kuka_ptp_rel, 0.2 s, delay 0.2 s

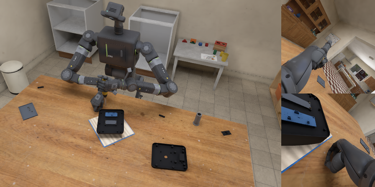R joints 51 16 -84 113 14 -110 102, 380 -17 0, -1 0 -100, 94 -35 -1, 0, tips 18 39 106, 19 52 108, 7 45 63, -10 42 56, -22 42 51. L joints 45 45 -44 120 64 -10 85, 458 20 361, -7 -99 11, -98 5 -19, 0, tips 66 -95 80, 21 -37 70, 5 -33 67, -11 -36 71, -29 -44 73. Torso joints 261. Base. Camera 1382 509 1126, -75 -17 -65, -28 96 7

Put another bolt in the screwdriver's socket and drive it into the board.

R: PTP_REL {A1 0.39, A2 -0.11, A3 0.64, A4 0.83, A5 0.52, A6 -1.09, A7 -0.32}
R: SET_thumb({thumb_x 0.5, thumb_y 5.1, thumb_z -4.5})
R: SET_index({index_x 1.5, index_y -5.0, index_z -4.6})
R: SET_ring({ring_x 0.0, ring_y 1.1, ring_z -0.9})
L: PTP_REL {A1 -0.07, A2 -0.40, A3 0.19, A4 -0.08, A5 -0.30, A6 -0.32, A7 0.09}
